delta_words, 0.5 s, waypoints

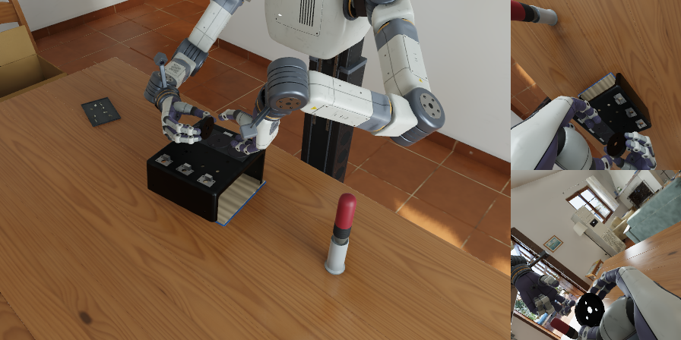R -121 589 812, 89 4 -45, -45 -2 -89, 48, tips 15 14 125, 24 77 125, 6 77 125, -10 43 56, -22 42 51. L -51 549 748, -72 35 59, -42 -91 3, 51, tips 15 -14 124, 24 -80 125, 6 -80 125, -10 -40 66, -21 -39 59. Base. Camera 1611, 0 66 75, 100 0 0

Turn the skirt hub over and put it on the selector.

R left 22 down 15 away 24 ccw 14 tipleft 30 close 15t501512499i499493499m500494498r500500500l500500501 L right 0 open 1t500500500i500500500m500500500r500500500l500500500
